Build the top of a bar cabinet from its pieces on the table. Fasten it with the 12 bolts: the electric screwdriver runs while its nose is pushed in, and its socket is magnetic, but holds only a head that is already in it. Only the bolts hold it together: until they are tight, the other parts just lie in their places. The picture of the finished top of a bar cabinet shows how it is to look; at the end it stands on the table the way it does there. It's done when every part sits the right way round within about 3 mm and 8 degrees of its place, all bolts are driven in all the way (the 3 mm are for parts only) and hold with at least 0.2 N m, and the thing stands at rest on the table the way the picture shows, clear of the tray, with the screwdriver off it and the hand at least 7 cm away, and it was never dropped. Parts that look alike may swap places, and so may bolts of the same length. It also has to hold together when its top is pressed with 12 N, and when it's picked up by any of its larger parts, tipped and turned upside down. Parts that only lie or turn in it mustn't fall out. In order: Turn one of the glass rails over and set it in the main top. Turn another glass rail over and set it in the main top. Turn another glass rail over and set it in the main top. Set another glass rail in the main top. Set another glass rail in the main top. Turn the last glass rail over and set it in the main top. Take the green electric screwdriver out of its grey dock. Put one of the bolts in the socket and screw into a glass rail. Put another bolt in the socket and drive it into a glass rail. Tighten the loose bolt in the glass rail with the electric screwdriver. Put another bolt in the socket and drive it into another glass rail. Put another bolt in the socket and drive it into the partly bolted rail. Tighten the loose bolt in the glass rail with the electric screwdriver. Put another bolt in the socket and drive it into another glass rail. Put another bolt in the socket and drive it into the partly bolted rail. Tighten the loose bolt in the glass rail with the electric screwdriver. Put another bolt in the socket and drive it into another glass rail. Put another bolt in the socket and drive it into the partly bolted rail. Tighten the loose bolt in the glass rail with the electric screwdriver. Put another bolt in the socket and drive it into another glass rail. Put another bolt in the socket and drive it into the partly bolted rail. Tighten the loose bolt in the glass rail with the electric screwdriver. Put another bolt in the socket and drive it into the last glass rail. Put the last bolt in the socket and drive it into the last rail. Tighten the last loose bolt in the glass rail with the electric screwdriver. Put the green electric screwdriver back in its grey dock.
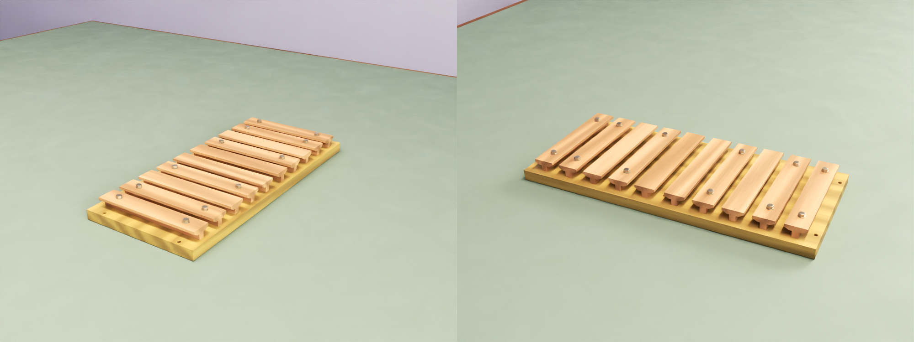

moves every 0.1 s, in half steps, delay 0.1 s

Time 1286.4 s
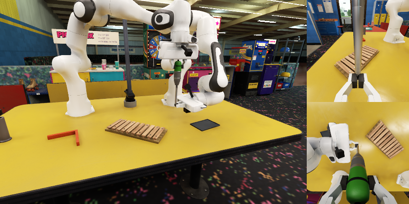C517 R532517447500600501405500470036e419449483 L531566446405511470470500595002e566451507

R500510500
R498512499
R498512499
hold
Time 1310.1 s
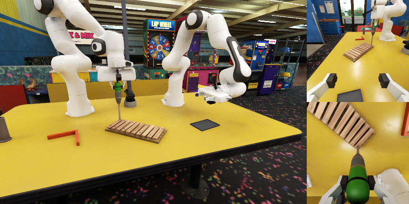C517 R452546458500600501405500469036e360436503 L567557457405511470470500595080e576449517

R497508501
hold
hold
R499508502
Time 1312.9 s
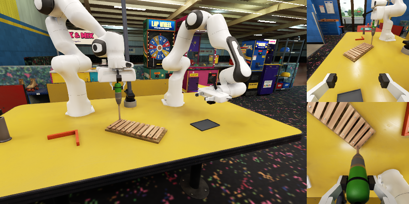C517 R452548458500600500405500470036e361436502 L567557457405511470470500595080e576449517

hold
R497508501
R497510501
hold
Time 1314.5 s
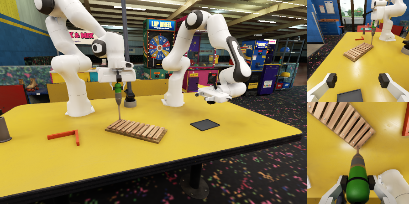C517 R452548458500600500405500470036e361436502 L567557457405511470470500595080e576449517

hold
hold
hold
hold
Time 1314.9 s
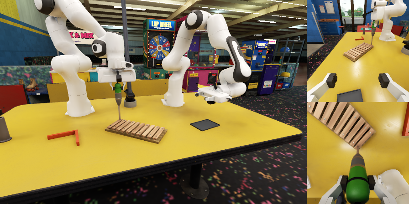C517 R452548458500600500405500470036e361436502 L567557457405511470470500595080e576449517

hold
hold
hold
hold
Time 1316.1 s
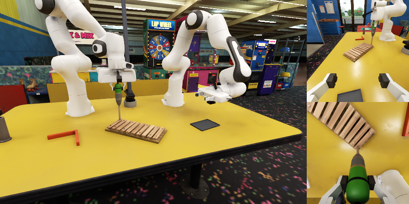C517 R452548458499600500405500469036e361436502 L567557457405511470470500595080e576449517

hold
hold
hold
hold
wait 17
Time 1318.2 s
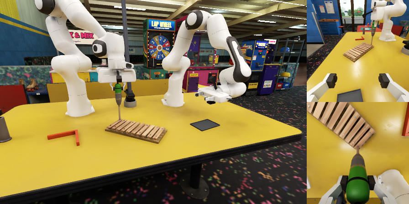C517 R452548458499600500405500470036e361436502 L567557457405511470470500595080e576449517

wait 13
R497506501
R497500501
R498496499
R501498490506500502500
R504502480513500504500
R508502469519500506500
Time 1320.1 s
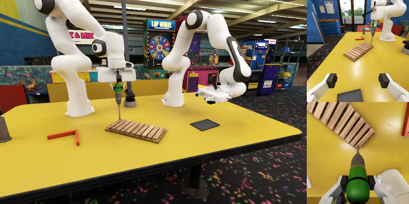C517 R452548457499600502405500469036e362436502 L567557457405511470470500595080e576449517

R509504463521500507500
R513508458524500510500
R514510454526500510500
R515514452526502510500
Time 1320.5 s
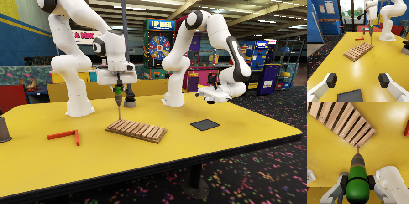C517 R454548449494598519405500469036e372435495 L567557457405511470470500595080e575449517

R515518452526502510500
R514520454524500510500
R511516459521500507500
R503488471507500504500
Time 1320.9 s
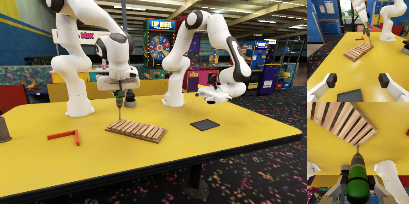C517 R458551440487590541405500469036e390437485 L567557457405511470470500595080e575449517

R491460482490500499500
R472452496469500491500
R450466506454500486500
R440472513448500484500e358490567
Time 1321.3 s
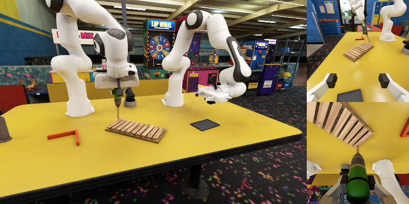C517 R455547436488592536405500470036e385436486 L567557457405511470470500595080e576449517

R443476514450500485500
R461488511466498487500
R477502506481498494500
hold
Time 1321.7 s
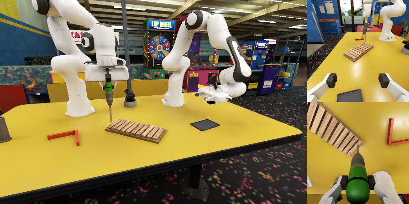C517 R444543438499600503405500469036e359436500 L567557457405511470470500595080e576449517

L500500500
R500498500
hold
hold
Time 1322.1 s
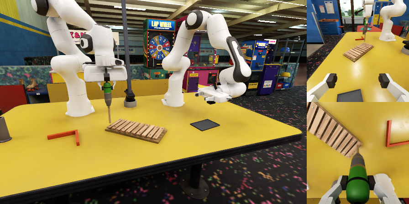C517 R443543438499600501405500469036e359436500 L567557457405511470470500595080e576449517

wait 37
R499502502
R501508504
R501514504
R501514503
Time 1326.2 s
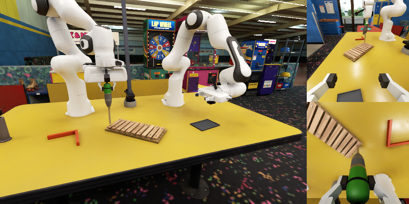C517 R443545439499600501405500469036e360436500 L567557457405511470470500595080e576449517

R499508502
hold
R498500499
hold
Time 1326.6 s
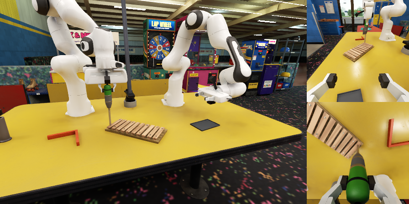C517 R443547439499600501405500469036e361436499 L567557457405511470470500595080e576449517

R500500500
R500500500498500499500
hold
hold
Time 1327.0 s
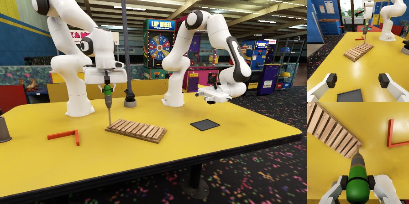C517 R443547439500600501405500469036e361436500 L567557457405511470470500595080e576449517

hold
hold
hold
hold
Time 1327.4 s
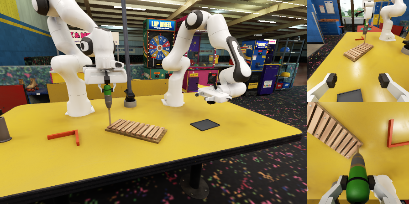C517 R443547439500600501405500469036e361436500 L567557457405511470470500595080e576449517

hold
hold
hold
hold
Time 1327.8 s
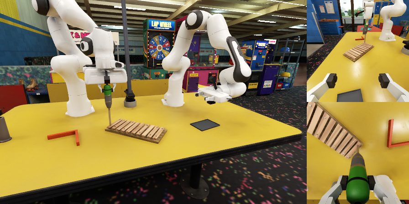C517 R443547439500600500405500469036e360436500 L567557457405511470470500595080e576449517

hold
hold
hold
hold
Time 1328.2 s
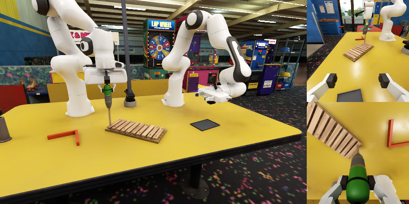C517 R443547439500600500405500469036e360436500 L567557457405511470470500595080e576449517

hold
hold
hold
hold
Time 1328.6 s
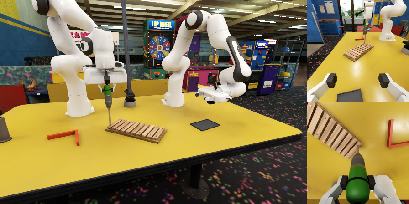C517 R443547439500600500405500469036e360436500 L567557457405511470470500595080e576449517

hold
hold
hold
hold
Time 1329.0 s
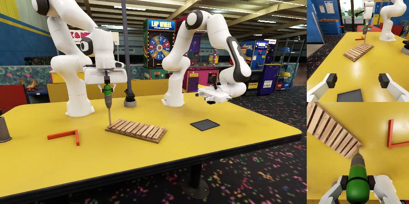C517 R443547439500600500405500469036e360436500 L567557457405511470470500595080e576449517

hold
hold
hold
hold
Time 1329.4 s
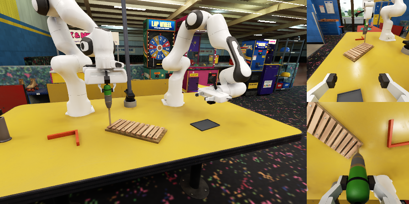C517 R443547439500600500405500469036e360436500 L567557457405511470470500595080e576449517

hold
hold
hold
hold
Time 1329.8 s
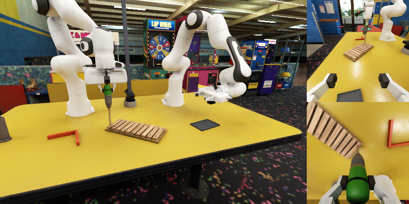C517 R443547439500600500405500469036e360436500 L567557457405511470470500595080e576449517

hold
hold
hold
hold
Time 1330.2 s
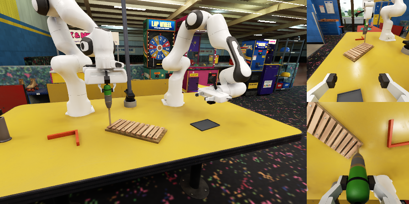C517 R443547439500600500405500469036e360436500 L567557457405511470470500595080e576449517

hold
hold
hold
hold
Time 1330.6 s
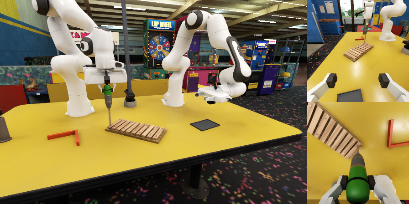C517 R443547439500600500405500469036e360436500 L567557457405511470470500595080e576449517

hold
hold
hold
hold
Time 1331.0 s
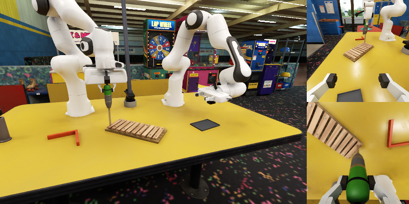C517 R443547439500600500405500469036e360436500 L567557457405511470470500595080e576449517

hold
hold
hold
hold
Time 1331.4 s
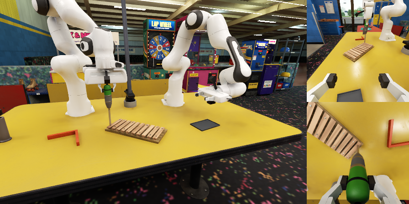C517 R443547439500600500405500469036e360436500 L567557457405511470470500595080e576449517

hold
R502502501
R503506499
R501510498
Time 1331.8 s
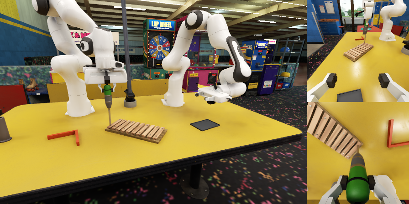C517 R443547439499600500405500469036e361436499 L567557457405511470470500595080e576449517

R499512497
R499508497
R500508500
R500508500
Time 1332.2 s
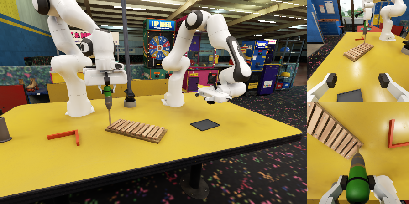C517 R443548438500600501405500469036e362435499 L567557457405511470470500595080e576449517

hold
hold
R500504500
R502506501
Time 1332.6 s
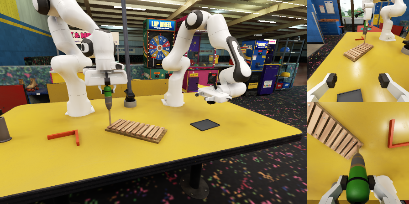C517 R443548438499600501405500469036e362435499 L567557457405511470470500595080e576449517

hold
R500506500
hold
hold
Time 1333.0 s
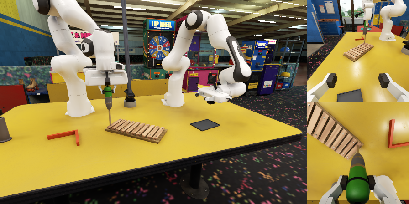C517 R444548438499600501405500469036e363435498 L567557457405511470470500595080e576449517

R501506498
hold
hold
R498506499
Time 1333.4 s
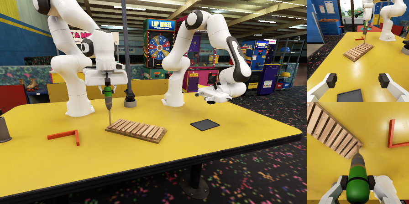C517 R444548438499600501405499469036e363435498 L567557457405511470470500595080e576449517

hold
hold
hold
R499506502
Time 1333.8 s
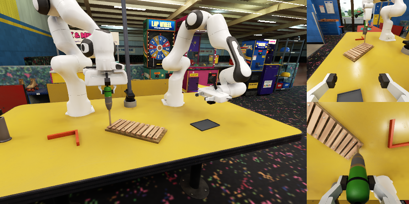C517 R443548438499600501405500469036e363435498 L567557457405511470470500595080e576449517

hold
hold
hold
hold
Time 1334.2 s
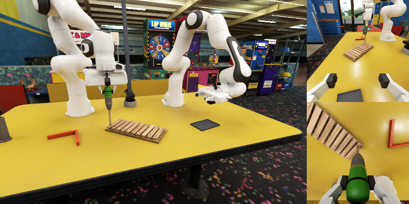C517 R443548439499600501405500468036e362435498 L567557457405511470470500595080e576449517

hold
R500508500
hold
hold
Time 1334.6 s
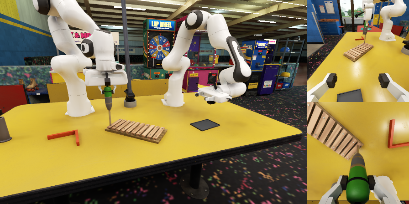C517 R444549438499600501405500469036e363435498 L567557457405511470470500595080e576449517

hold
hold
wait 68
R499502502
R500494500
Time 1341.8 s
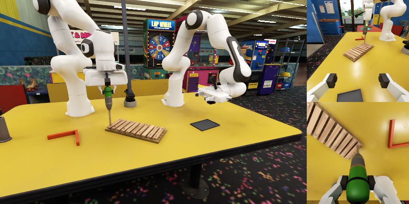C517 R444548439499600501405500469036e363435499 L567557457405511470470500595080e576449517

R502494492506500502500
R504498480511500504500
R508500467517500505500
R512502455523502507500
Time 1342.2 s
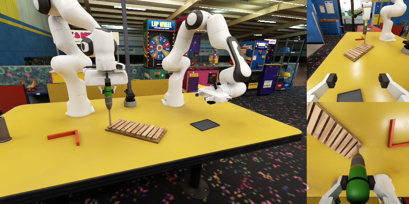C517 R444548436498600507405500469036e365435497 L567557457405511470470500595080e576449517

R517506451525502508500
R517506451525500508500
R515508450527500508500
R514512448527502508500
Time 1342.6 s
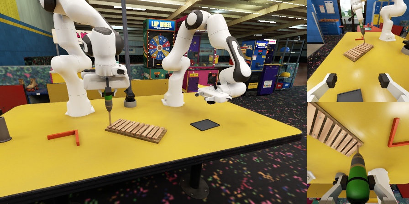C517 R448549425490595530405500469036e384436485 L567557457405511470470500595080e575449517

R515510452527502508500
R515504459525500508500
R500486473
R476468484500500500500
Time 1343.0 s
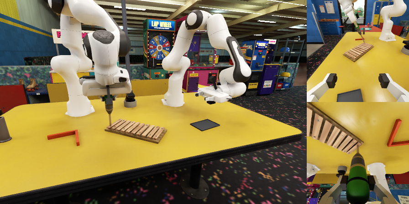C517 R449550417485588546405500469036e397441476 L567557457405511470470500595080e575449517

R444456491485502495500
R418456494477502493500 L500500500
R403460497473500492500
R398462498473500492500
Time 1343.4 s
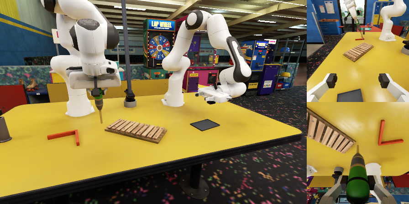C517 R434542415490594532405500470036e378436485 L567557457405511470470500595080e576449517

R394462497473500492500e377498567
R394458492477500493500
R395458493479500493500
R399458494483500495500
